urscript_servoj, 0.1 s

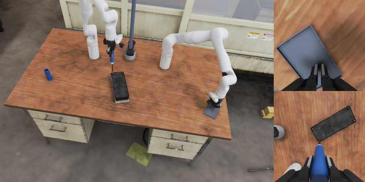R joints 18 7 -28 103 3 71 34, 307 -99 1056, 0 0 -100, 99 -17 0, 30. L joints -58 55 -24 78 25 52 84, 456 735 788, -1 0 -100, -83 -56 0, 6. Camera 1488 197 2151, -62 -4 -79, -14 99 5
servoj([0.3125, 0.1164, -0.4826, 1.7918, 0.0536, 1.2434, 0.5896]) # right
rq_move(166) # right
servoj([-1.0132, 0.9606, -0.4126, 1.3657, 0.4292, 0.9073, 1.4702]) # left
rq_move(236) # left

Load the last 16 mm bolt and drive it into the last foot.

servoj([0.3125, 0.1159, -0.4827, 1.7896, 0.0533, 1.2462, 0.5901]) # right
rq_move(254) # right
servoj([-1.0126, 0.9622, -0.4118, 1.3660, 0.4299, 0.9057, 1.4693]) # left
rq_move(255) # left
